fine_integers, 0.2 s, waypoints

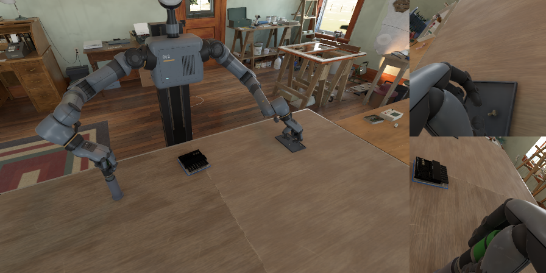R 535 -430 173, -4 5 -100, 48 87 2, 25, tips 17 19 124, 25 59 125, 6 62 124, -14 43 56. L 554 480 24, 0 -1 -100, -73 -68 1, 5, tips 17 -31 107, 25 -61 109, 6 -44 75, -13 -40 67. Base. Camera 1181 -288 722, -74 30 -60, 38 92 -2
53452,-43031,17303,-7725,-29949,-586,2514,1666,1880,12357,2452,5852,12498,560,6236,12438,-1354,4251,5598,55444,48028,2448,28716,-12481,68,452,1700,-3140,10742,2522,-6095,10883,560,-4390,7461,-1307,-3977,6652,0,0,0

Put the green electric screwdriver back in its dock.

53448,-43033,17298,-7728,-29950,-565,2563,1678,1752,12364,2452,5952,12498,560,6336,12438,-1340,4231,5642,55427,48043,2459,28716,-12478,73,395,1708,-3146,10742,2528,-6094,10859,560,-4393,7412,-1324,-4026,6603,12,-6,3
